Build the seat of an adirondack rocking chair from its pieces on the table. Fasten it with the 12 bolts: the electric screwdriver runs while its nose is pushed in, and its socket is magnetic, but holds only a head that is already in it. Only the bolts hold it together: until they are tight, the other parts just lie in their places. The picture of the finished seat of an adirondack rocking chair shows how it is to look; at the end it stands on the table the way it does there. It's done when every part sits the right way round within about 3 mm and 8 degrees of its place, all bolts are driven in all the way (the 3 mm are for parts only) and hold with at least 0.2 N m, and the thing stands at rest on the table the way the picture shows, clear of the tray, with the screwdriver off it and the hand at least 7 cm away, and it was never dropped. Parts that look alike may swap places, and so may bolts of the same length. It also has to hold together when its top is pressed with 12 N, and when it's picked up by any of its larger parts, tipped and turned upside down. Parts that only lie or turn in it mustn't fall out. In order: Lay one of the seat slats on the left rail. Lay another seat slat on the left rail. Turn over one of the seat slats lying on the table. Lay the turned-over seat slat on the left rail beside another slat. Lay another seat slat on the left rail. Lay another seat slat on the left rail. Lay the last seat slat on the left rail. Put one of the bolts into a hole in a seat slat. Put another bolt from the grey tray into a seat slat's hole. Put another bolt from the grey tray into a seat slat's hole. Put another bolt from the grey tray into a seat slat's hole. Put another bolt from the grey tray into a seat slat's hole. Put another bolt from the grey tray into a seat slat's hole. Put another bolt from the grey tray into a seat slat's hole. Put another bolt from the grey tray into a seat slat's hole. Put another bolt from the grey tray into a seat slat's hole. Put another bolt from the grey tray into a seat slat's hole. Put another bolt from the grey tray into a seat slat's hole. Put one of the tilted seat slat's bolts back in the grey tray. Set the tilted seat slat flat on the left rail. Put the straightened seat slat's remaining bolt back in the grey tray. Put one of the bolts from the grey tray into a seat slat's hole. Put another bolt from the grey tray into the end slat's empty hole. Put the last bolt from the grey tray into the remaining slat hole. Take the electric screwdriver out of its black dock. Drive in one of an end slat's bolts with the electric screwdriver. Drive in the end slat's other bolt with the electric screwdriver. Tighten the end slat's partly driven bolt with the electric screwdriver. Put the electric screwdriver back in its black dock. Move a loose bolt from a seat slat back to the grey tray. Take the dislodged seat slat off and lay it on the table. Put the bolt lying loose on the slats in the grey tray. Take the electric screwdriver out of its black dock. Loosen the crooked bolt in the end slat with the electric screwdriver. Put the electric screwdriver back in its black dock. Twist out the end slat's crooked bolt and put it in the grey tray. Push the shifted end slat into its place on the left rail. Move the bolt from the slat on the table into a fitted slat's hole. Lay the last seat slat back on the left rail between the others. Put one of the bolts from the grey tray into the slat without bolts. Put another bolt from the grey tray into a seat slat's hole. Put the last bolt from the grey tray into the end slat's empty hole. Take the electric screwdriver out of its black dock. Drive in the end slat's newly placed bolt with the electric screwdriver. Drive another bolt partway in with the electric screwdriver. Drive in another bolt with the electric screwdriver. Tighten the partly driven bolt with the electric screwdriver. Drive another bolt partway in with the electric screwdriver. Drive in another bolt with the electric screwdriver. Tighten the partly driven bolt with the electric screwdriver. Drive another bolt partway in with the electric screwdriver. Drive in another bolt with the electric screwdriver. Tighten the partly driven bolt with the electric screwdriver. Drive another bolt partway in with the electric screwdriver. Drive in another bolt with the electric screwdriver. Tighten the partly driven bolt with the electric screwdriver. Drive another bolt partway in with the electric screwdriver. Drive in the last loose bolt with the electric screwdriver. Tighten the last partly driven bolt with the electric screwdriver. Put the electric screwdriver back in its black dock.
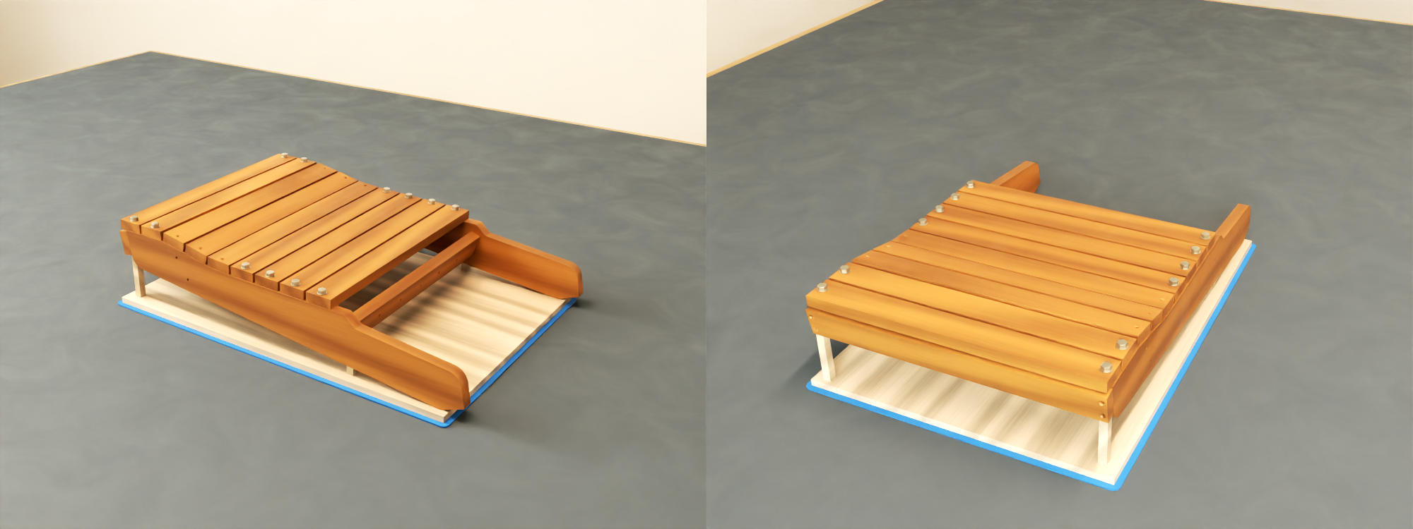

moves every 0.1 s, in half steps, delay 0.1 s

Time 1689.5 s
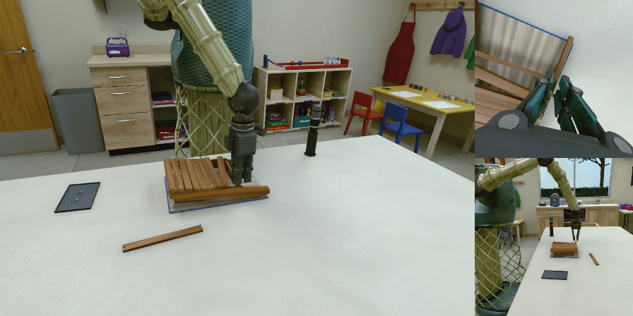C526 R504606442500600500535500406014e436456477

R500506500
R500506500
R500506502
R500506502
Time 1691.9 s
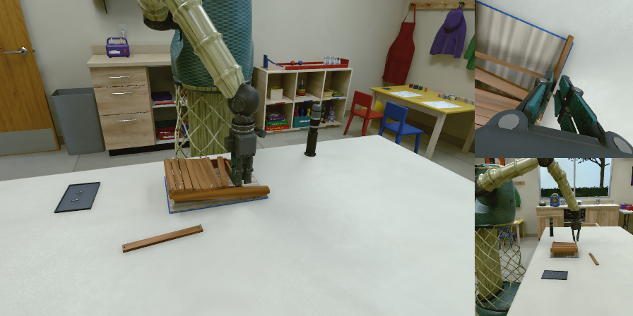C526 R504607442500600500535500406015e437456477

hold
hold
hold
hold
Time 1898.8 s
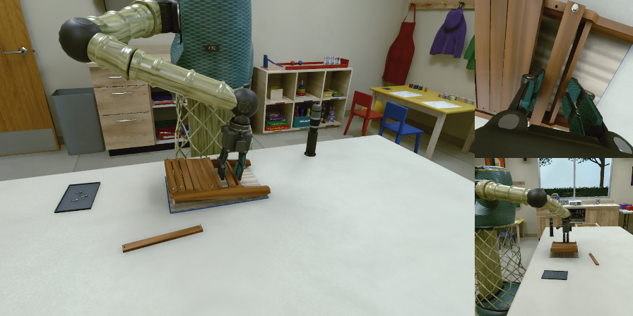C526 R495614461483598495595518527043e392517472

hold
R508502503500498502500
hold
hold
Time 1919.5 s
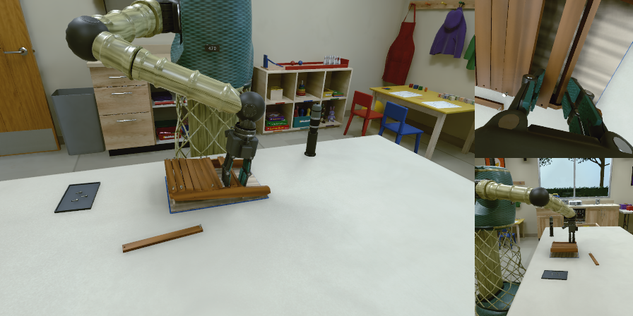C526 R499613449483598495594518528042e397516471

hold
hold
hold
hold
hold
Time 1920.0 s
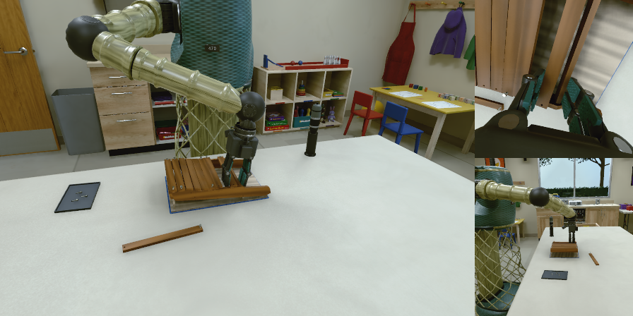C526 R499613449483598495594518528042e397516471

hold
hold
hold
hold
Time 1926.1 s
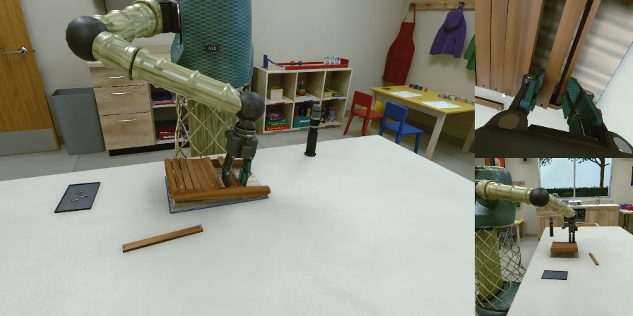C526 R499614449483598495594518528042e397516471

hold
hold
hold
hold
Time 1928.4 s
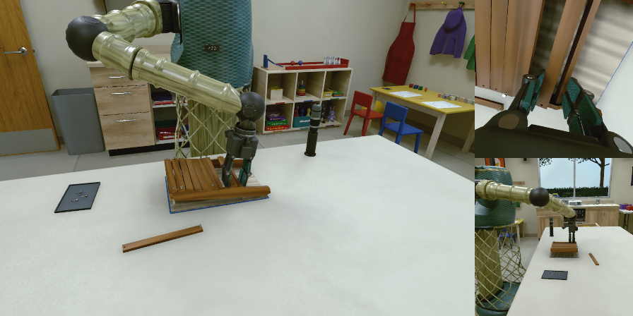C526 R499614449483598495594518528042e398516471

hold
hold
hold
hold
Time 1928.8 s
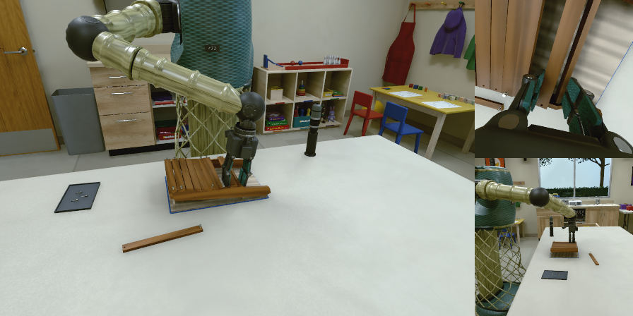C526 R499614449483598495594518528042e398516471

hold
hold
hold
hold
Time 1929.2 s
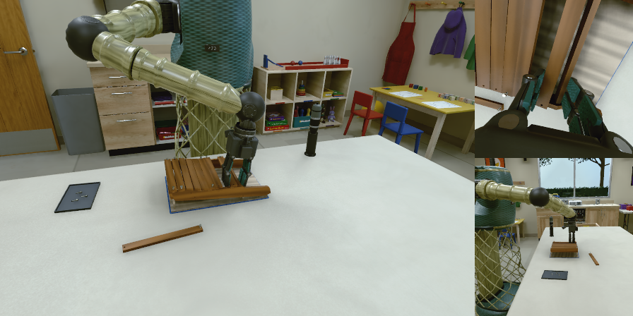C526 R499614449483598495594518528042e398516471

hold
hold
hold
hold
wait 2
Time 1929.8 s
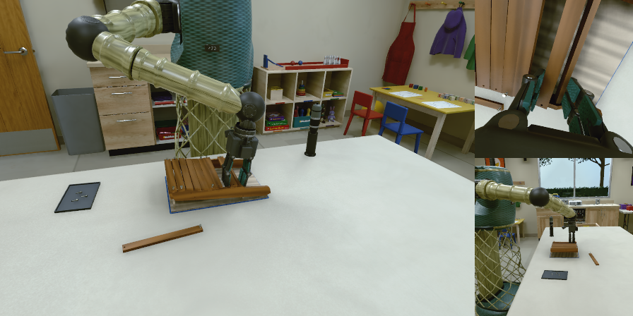C526 R499614449483598495594518528042e398516471

hold
hold
hold
hold
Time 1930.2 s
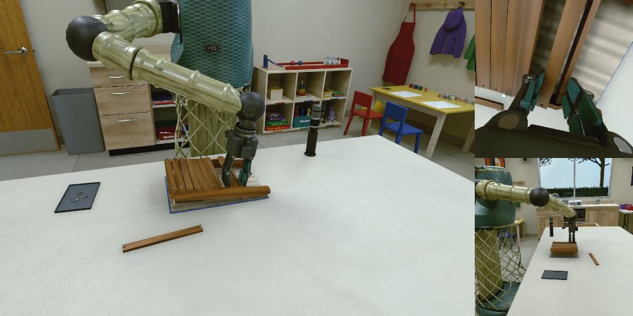C526 R499614449483598495594518528042e398516471

hold
hold
hold
hold
hold
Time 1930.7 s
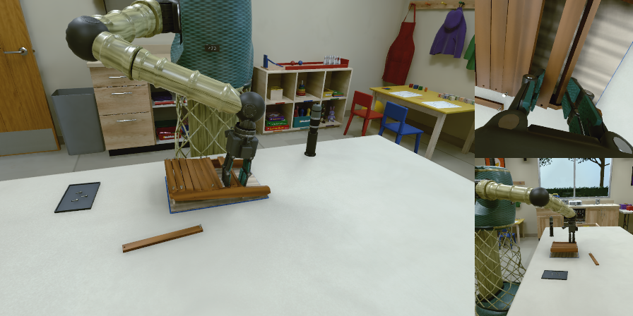C526 R499614449483598495594518528042e398516471

hold
hold
hold
hold
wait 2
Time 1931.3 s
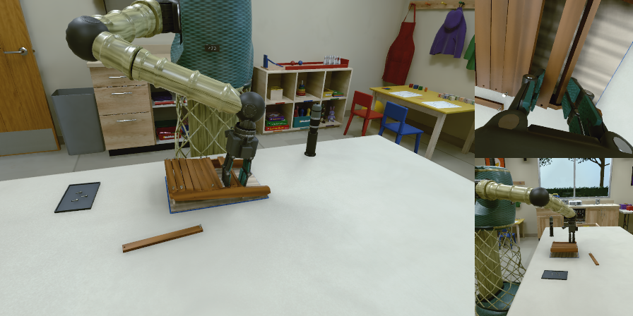C526 R499614449482598495594518528042e398516471

hold
hold
hold
hold
R502500502500498502515
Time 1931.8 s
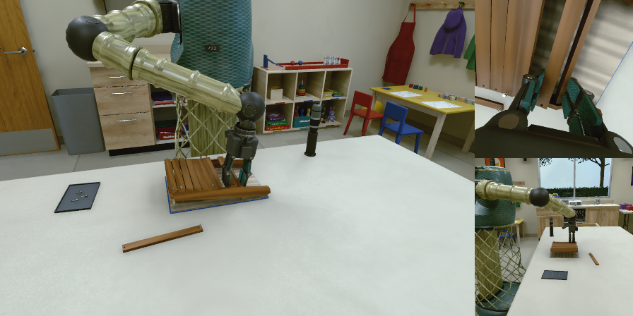C526 R499614449483598495594518528042e398516471

R502500502500498502507e502508500
R500500500500500500500
hold
hold
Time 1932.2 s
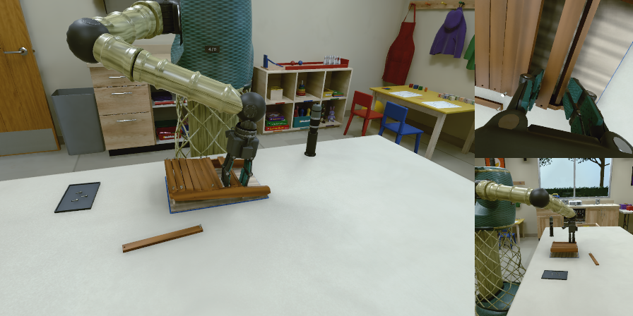C526 R499614449482598495594519528049e398517471

R500500500500500500484
hold
hold
hold
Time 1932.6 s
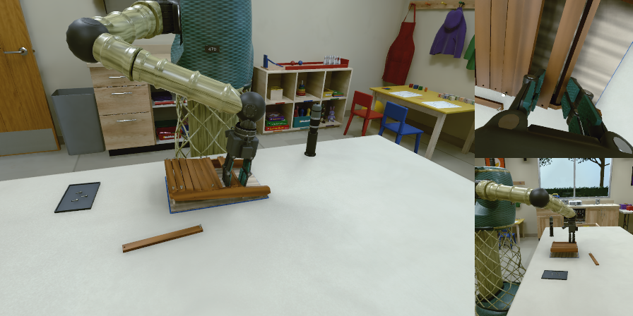C526 R499614449482598495594518528040e397517471

hold
R498500500500500500504
hold
hold
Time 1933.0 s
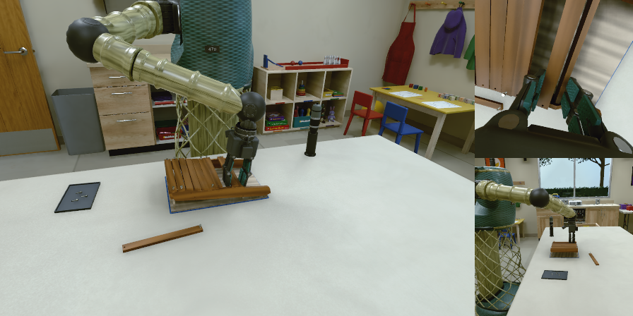C526 R499614449482598495594518528039e398517471

hold
hold
hold
hold
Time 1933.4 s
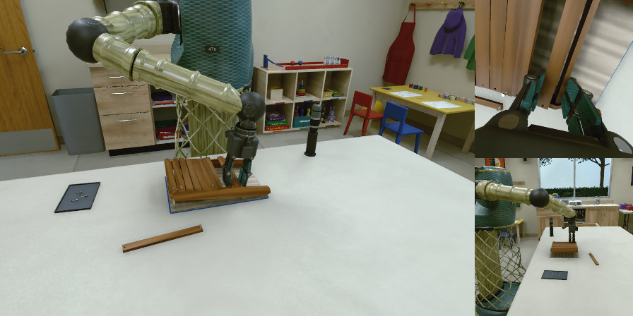C526 R499614449483598495594518528039e397517471

hold
hold
hold
hold
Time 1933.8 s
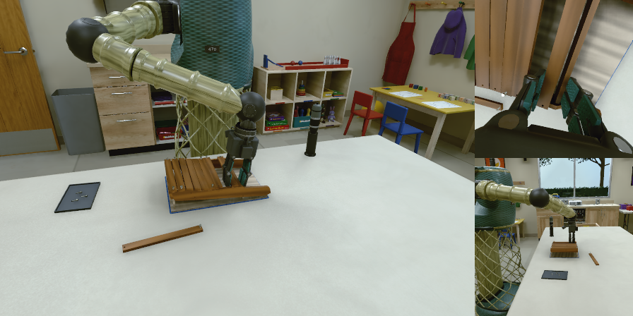C526 R499614449483598495594518528039e397517471

hold
hold
hold
hold
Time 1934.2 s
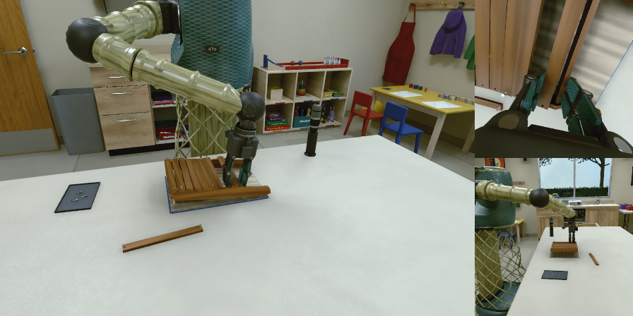C526 R499614449483598495594518528039e397517471

hold
hold
hold
hold
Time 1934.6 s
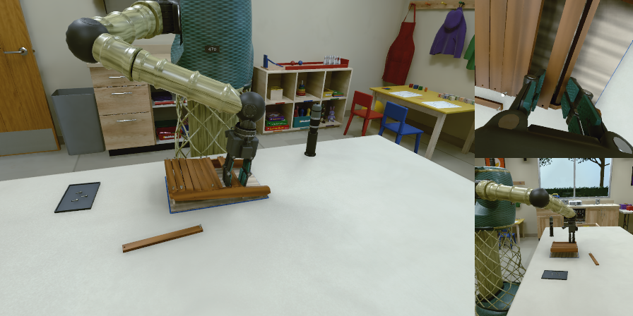C526 R499614449483598495594518528039e397517471

hold
hold
hold
hold
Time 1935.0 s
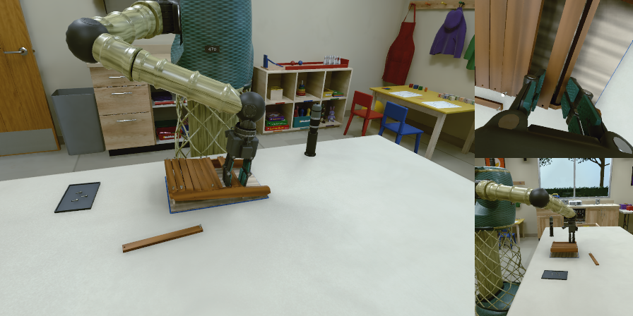C526 R499614449483598495594518528039e397517471

hold
hold
hold
hold
hold
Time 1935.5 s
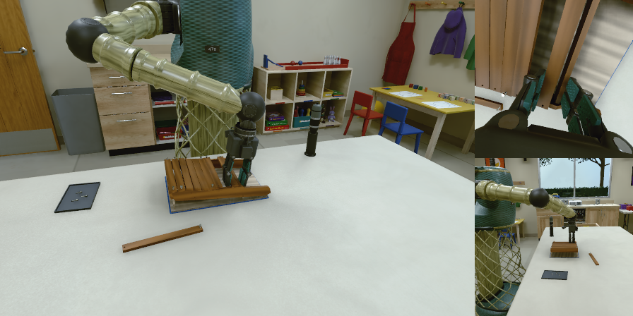C526 R499614449483598495594518528039e397517471

hold
hold
hold
hold
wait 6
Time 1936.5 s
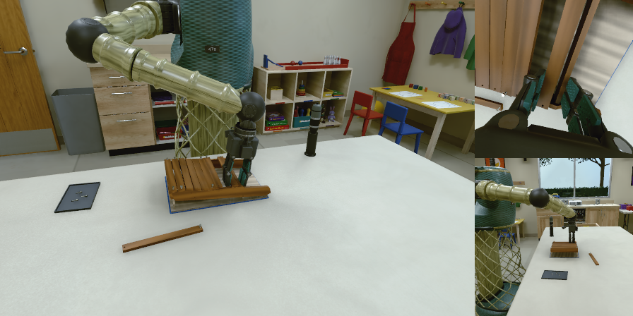C526 R499614449483598495594518528039e397517471

hold
hold
hold
hold
hold
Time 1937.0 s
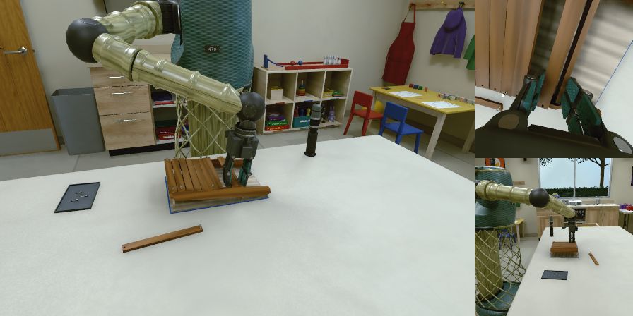C526 R499614449483598495594518528039e397517471

hold
hold
hold
R500500500
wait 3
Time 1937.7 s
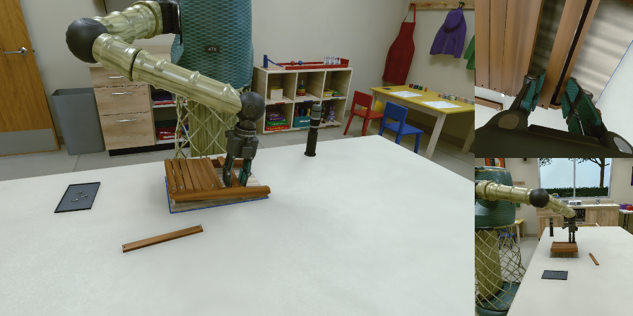C526 R499614449483598495594518528039e397517471

hold
hold
hold
hold
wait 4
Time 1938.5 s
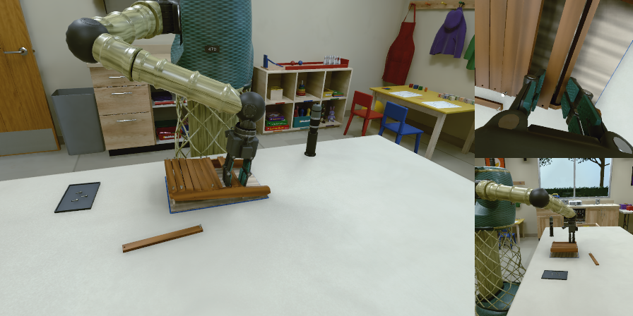C526 R499614449483598495594518528039e397517471

hold
hold
hold
hold
hold
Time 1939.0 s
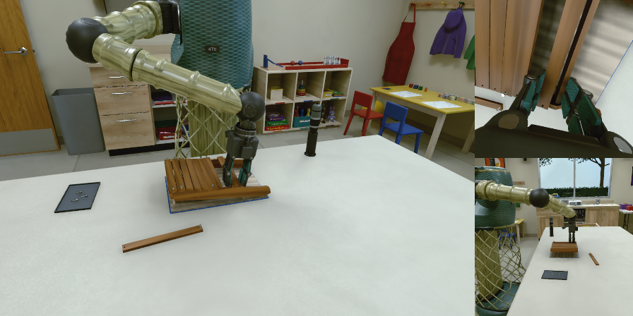C526 R499614449483598495594518528039e397517471

hold
hold
hold
hold
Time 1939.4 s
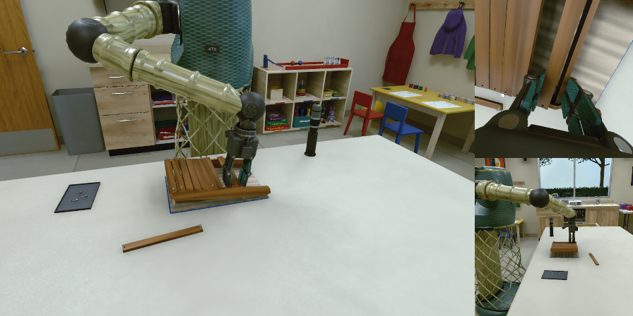C526 R499614449483598495594518528039e397517471

hold
hold
hold
hold
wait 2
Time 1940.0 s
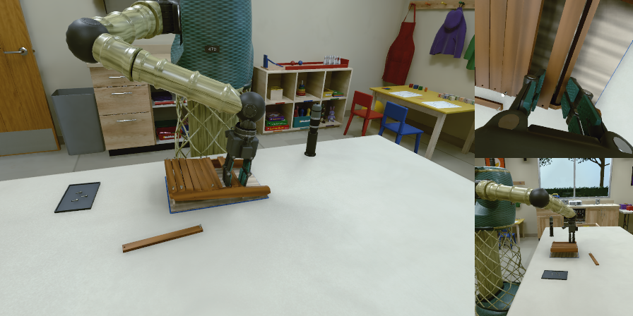C526 R499614449483598495594518528039e397517471

hold
hold
hold
hold
hold
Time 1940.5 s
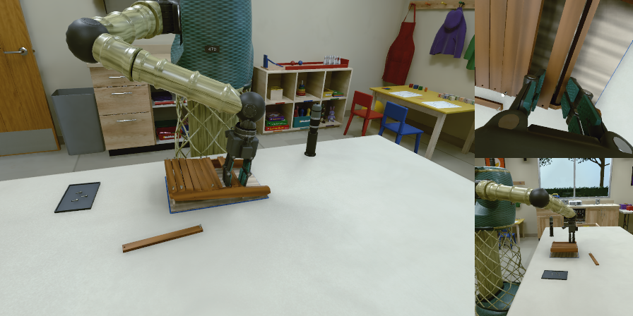C526 R499614449483598495594518528039e397517471

hold
hold
hold
hold
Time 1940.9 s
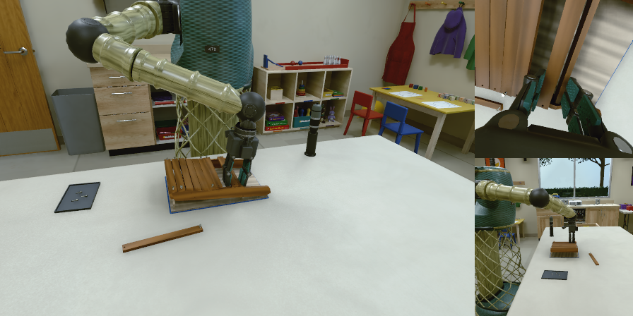C526 R499614449483598495594518528039e397517471

hold
hold
hold
hold
hold
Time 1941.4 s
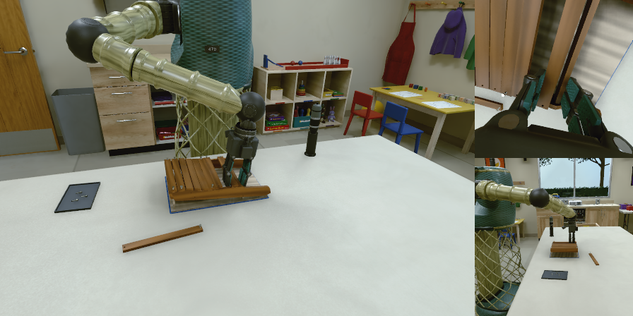C526 R499614449483598495594518528039e397517471

hold
hold
hold
hold
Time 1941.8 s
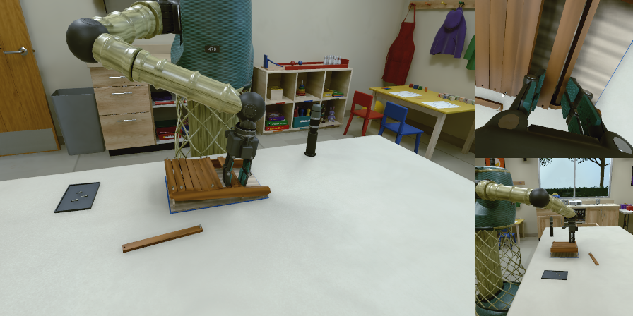C526 R499614449483598495594518528039e397517471

hold
hold
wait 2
R500500502500500502515
R502500502500500502506
